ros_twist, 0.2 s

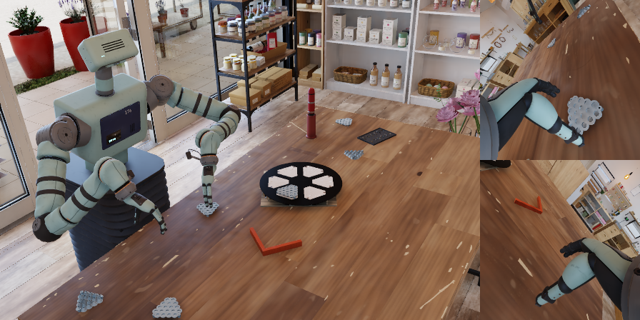R 503 -258 148, 0 0 -100, 99 17 0, 81, tips 13 -11 103, 18 89 104, 3 90 106. L 459 57 56, 1 -1 -100, -62 79 -1, 81, tips 12 11 103, 18 -89 104, 3 -90 105. Base. Camera 1478 -1024 1007, -55 69 -48, 80 59 -7

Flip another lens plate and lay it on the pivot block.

right_twist: {linear: {x: 0.000, y: 0.000, z: 0.000}, angular: {x: 0.00, y: 0.00, z: 0.00}}
right_gripper: {position: 0.080}
right_thumb: {thumb_x: 0.000, thumb_y: 0.000, thumb_z: 0.000}
right_index: {index_x: 0.000, index_y: 0.000, index_z: 0.000}
right_middle: {middle_x: 0.000, middle_y: 0.000, middle_z: 0.000}
left_twist: {linear: {x: -0.021, y: -0.031, z: -0.065}, angular: {x: 0.00, y: 0.00, z: 0.00}}
left_gripper: {position: 0.081}
left_thumb: {thumb_x: 0.000, thumb_y: 0.000, thumb_z: 0.000}
left_index: {index_x: 0.000, index_y: 0.000, index_z: 0.000}
left_middle: {middle_x: 0.000, middle_y: 0.000, middle_z: 0.000}
cmd_vel: {linear: {x: 0.000, y: 0.000}, angular: {z: 0.00}}
